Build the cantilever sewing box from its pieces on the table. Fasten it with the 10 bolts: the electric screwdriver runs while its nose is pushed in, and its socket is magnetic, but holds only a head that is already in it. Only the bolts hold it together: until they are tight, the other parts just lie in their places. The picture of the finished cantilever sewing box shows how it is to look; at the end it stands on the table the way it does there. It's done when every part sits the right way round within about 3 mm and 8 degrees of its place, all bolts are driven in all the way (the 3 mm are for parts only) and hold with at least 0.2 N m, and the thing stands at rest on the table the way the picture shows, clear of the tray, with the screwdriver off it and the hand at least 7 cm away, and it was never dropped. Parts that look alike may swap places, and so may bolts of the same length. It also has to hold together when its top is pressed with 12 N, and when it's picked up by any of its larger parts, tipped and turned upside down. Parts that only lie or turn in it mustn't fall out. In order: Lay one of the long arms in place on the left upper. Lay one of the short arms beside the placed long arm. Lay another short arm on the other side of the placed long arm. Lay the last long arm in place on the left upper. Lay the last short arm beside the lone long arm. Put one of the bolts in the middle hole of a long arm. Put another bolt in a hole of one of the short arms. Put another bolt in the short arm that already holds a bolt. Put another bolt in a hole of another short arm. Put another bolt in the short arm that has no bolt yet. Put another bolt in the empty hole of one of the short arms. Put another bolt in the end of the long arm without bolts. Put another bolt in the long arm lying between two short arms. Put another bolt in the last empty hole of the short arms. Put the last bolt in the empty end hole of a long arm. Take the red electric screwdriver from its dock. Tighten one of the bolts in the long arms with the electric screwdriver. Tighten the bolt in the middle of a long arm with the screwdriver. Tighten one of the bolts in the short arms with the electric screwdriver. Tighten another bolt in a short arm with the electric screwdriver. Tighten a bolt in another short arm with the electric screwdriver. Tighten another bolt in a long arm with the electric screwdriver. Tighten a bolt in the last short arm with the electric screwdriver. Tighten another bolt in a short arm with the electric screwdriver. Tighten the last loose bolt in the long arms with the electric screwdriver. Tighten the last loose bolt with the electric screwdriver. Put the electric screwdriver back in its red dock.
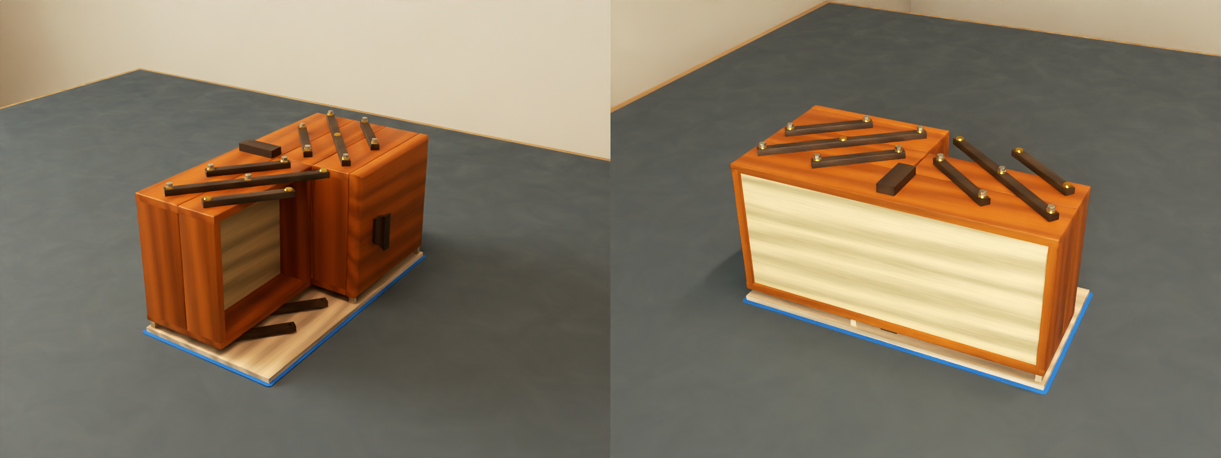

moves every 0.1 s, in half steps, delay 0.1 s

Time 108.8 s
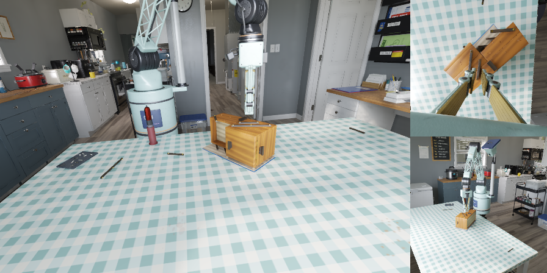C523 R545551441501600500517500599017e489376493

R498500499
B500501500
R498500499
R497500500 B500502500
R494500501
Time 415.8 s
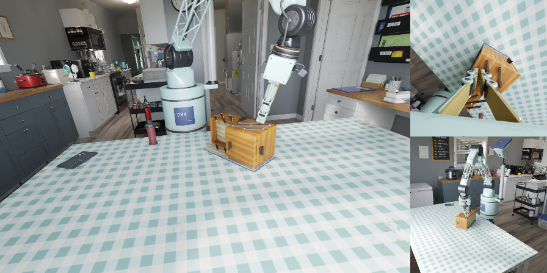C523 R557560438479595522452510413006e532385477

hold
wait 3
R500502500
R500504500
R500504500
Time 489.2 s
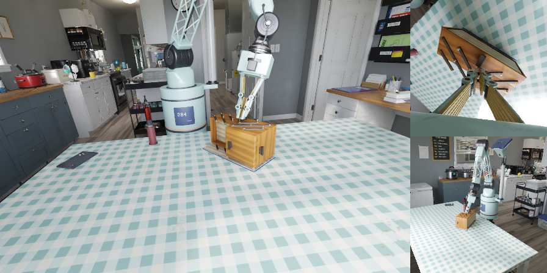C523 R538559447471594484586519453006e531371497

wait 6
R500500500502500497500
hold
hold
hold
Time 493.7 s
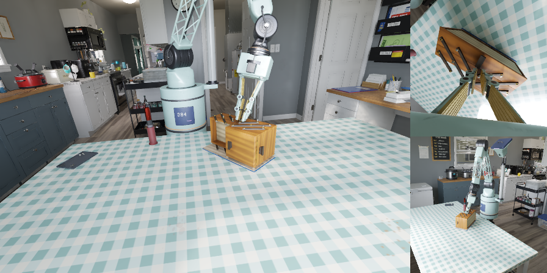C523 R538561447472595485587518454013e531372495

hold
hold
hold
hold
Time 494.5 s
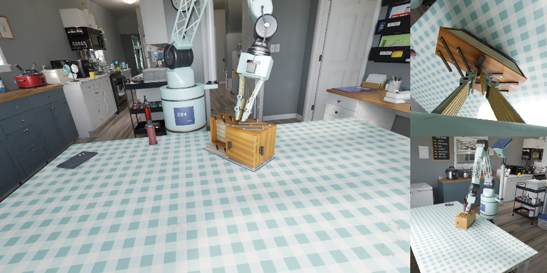C523 R538561447472595485587518454013e531372495

hold
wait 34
R500498500
R500492500
R498484499
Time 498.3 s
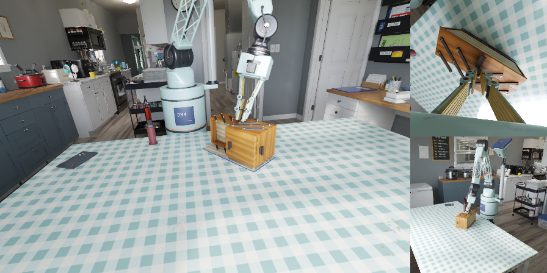C523 R538560447472595485587518454013e530372496

R497474498500498500500
R483468493503494502500
R457470484508488506500
R431476476512480511500
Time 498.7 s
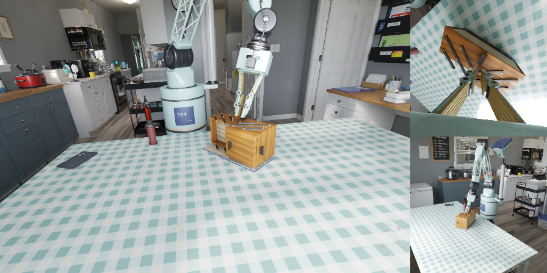C523 R536554446471595485588520457013e524368498

R409484473515474513500
R399492473518472515500
R395500475517472517500
R396504478516470519500
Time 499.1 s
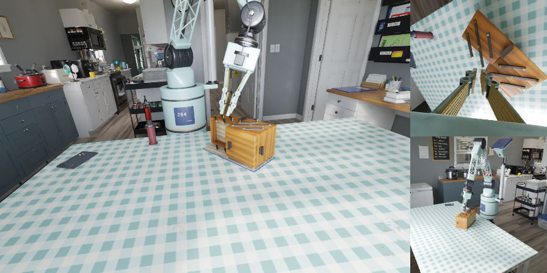C523 R516551440466594491592531478013e514367491

R395504482516468519500
R395506482516470519500
R393508486516470519500
R393510488516470519500
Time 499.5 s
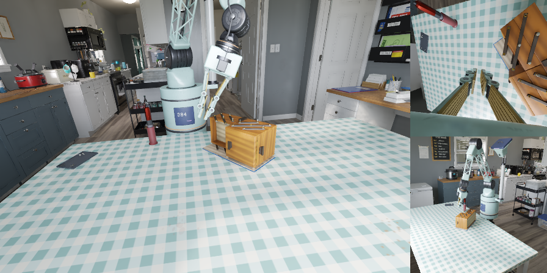C523 R493552435458591495591542505013e505369483

R392512490516470519500
R394514491515468520497
R395516492515468520500
R397516493516468519500
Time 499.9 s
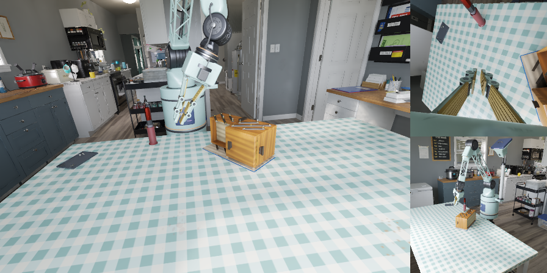C523 R466556433449586496579549535013e496372475

R397516493516468519507
R396518495516468519514
R395516497515468520500
R396518498515468520500
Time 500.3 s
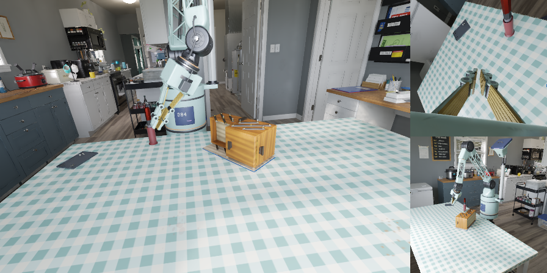C523 R446559432442581495565551557018e487377466

R398520499516468519485
R395520500516470519500
R396522502516470519500
R398524502516468519500
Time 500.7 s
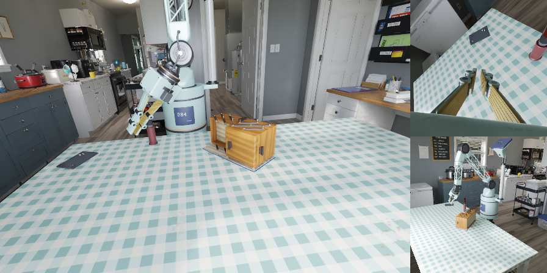C523 R420564432434574491541547578010e474384456

R399524505515468518500
R398526506515468518500
R397526508516468519500
R400528510517468517500
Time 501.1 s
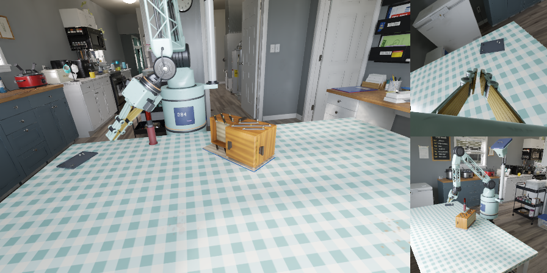C523 R400569433429569485519540590010e457394447

R400528510516468516500
R399528512515468518500
R399530515515468518500
R401530516516468516500
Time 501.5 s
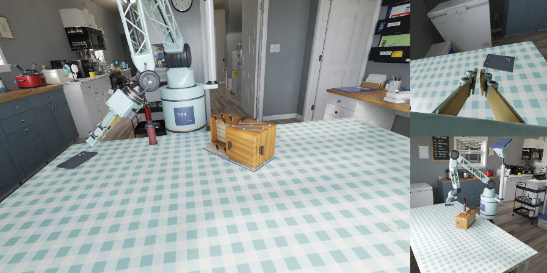C523 R377575435427564477493527596010e433405442

R402532517516468516500
R407538520516468516500
R409544524516468516500
R416548526514470515500
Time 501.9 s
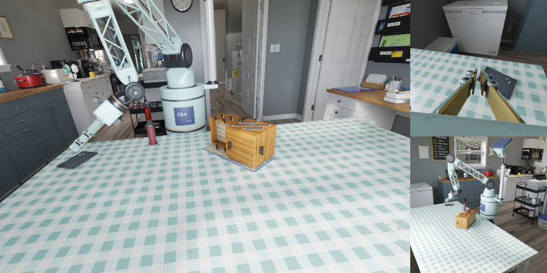C523 R356582439426560469469511594010e404418443

R433552526511474512500
R456552521506482509500
R478542511501490506500
R493526503
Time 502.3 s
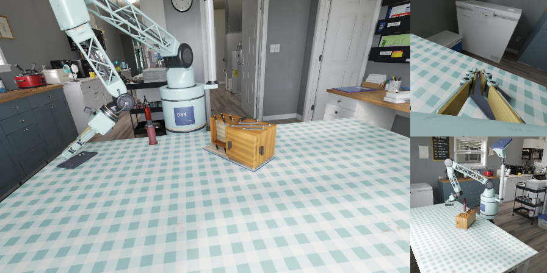C523 R343593444427557462454500589010e384433445

R502512501500498500500
R503504500
hold
hold
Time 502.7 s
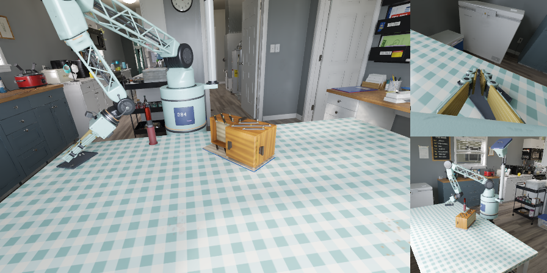C523 R342595444428557461453500588010e383435444

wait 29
R497502498
R493504495
R490506493499498502500
R486508492
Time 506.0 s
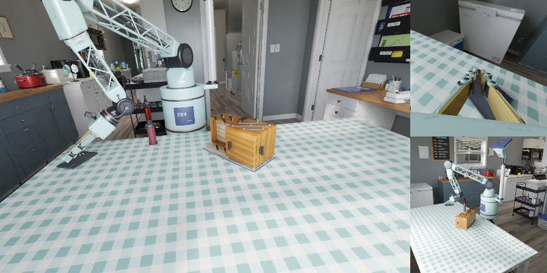C523 R341596443428557461453500588010e382436445

R486510492
R487508494
R491506496
R494504498
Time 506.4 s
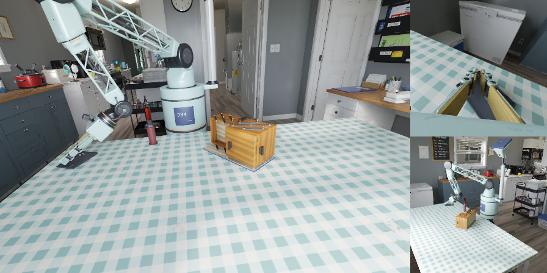C523 R339597441427556460452500588010e380438445

R497506500
R499508502
hold
hold
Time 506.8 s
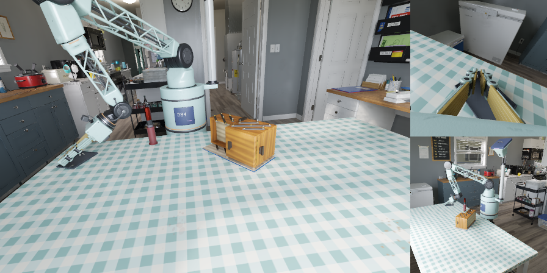C523 R338598441427556460452500588010e379439445

hold
R500504500501500498495
R500504500501500498495
R500504500500500500495
hold
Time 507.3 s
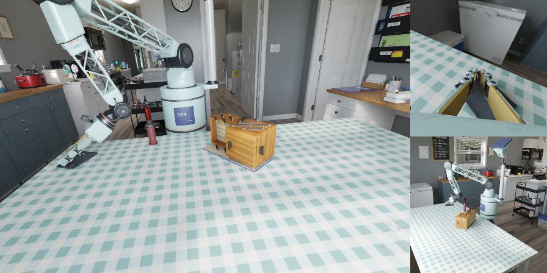C523 R338598441428556460452500588007e379439445

hold
hold
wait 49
R500502500
R500498500
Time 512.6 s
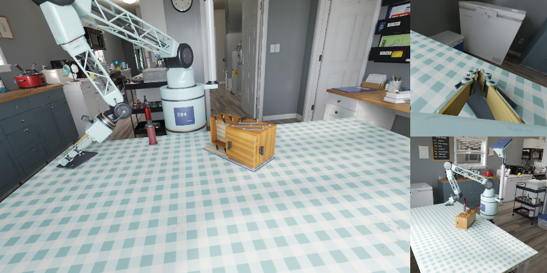C523 R338598441427556460452500588006e379439445

R501492498
R504478498501498498500
R510466497502498497500
R528454488507496497500
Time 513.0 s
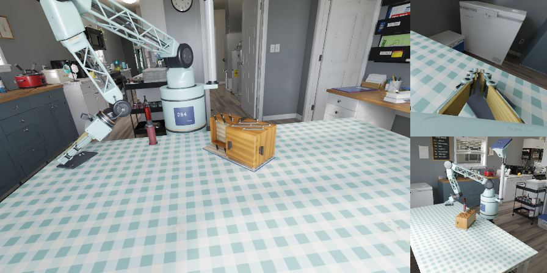C523 R339594441428557460451500587006e381433447

R551450477512492496500
R572452475515488496500
R584458474516488494500
R594464471519486494500
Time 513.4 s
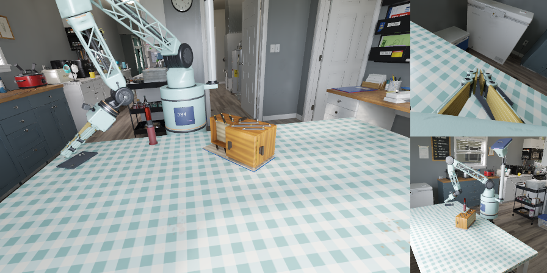C523 R353584436433563460444493583006e398416447

R597468473520486492500
R596470475520486492500
R599472474520486492500
R601472475520486492500
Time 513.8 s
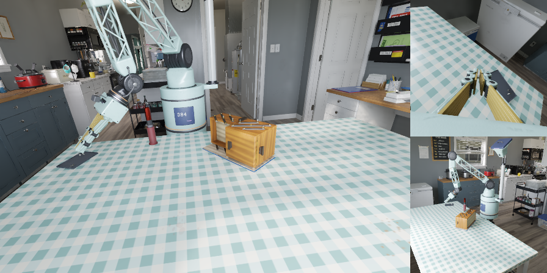C523 R375577430440571463435484574006e421400449

R599474477520486492500
R600476480520486492500
R600476480520484492500
R603476479520484489500
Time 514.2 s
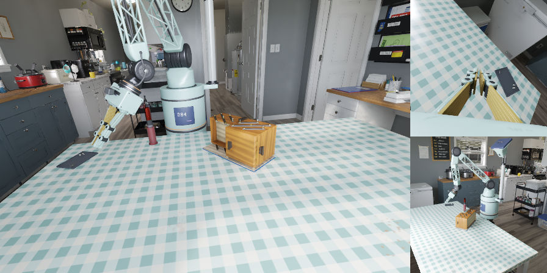C523 R397572426446578467427476564006e442388454

R603476482520486489500
R602478484520486492500
R602480484520484492500
R601480485519486491500
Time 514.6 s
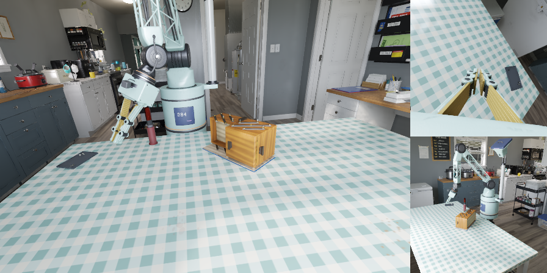C523 R422566423454585474419471550006e460379462

R598480486519486491500
R592482487519486491500
R587482488517488490500
R584482488516488492500
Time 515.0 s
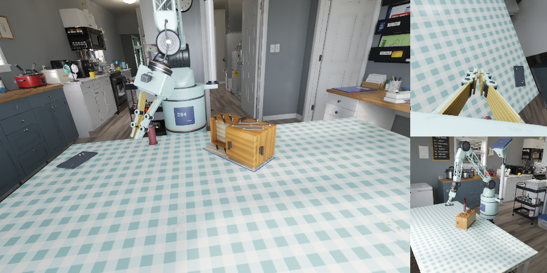C523 R440562420459589481414469540006e472373469

R585484491516488492500
R586486489516488492500
R590488490517486493500
R596488492519486491500
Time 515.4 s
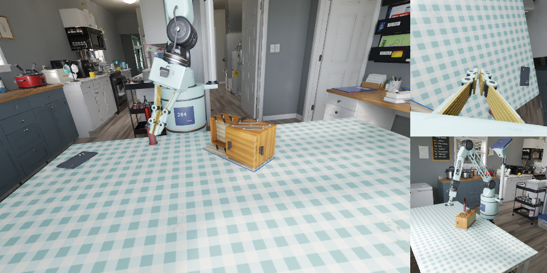C523 R459559419464592488409468528006e482371473

R601486495519486491500
R600484497520486492500
R603488497520486492500
R603490497521486491500
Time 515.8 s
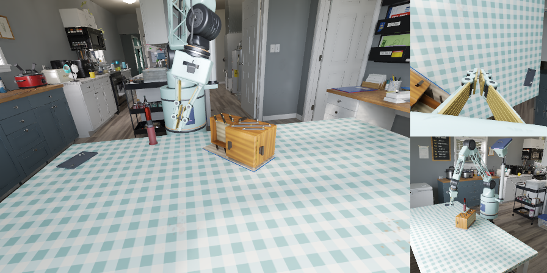C523 R481555418468595497406468513006e492371475

R603490499520486489500
R603490499520486489500
R604490502521486491500
R605492500521486491500
